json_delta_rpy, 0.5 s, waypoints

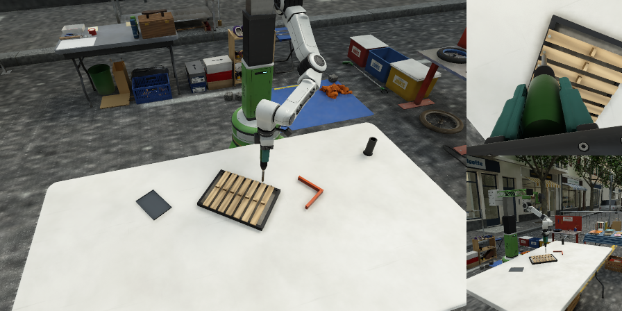R 853 -276 209, 0 -1 -100, 98 -18 0, 37. Base. Camera 1680 -601 1032, -71 16 -68, 25 97 -3

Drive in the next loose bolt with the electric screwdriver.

{"arm": {"position": {"x": -0.3, "y": -0.2, "z": -2.8}, "grip": 0.00}, "base": {"forward": 0.0, "left": -0.1, "turn_left": 0.0}}
